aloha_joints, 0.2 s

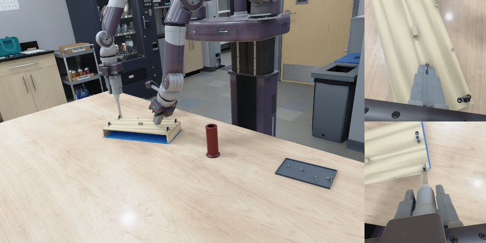R joints 14 38 53 58 2 30 -40, 478 -287 168, 1 1 -100, 42 -91 -1, 35. L joints -16 79 12 78 91 34 17, 442 -51 69, 0 -59 -81, -100 1 0, 2. Torso joints 857. Base. Camera 1031 804 487, -59 -70 -39, -73 67 -10
[-0.277, 1.383, 0.214, 1.364, 1.594, 0.601, 0.301, 0.02, 0.239, 0.669, 0.922, 1.009, 0.029, 0.529, -0.694, 0.38, 0.857, 0.000, 0.000, 0.000]

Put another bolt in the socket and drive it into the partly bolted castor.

[-0.277, 1.384, 0.213, 1.363, 1.591, 0.601, 0.305, 0.00, 0.240, 0.682, 0.923, 1.003, 0.030, 0.522, -0.687, 0.00, 0.857, 0.000, 0.000, 0.000]
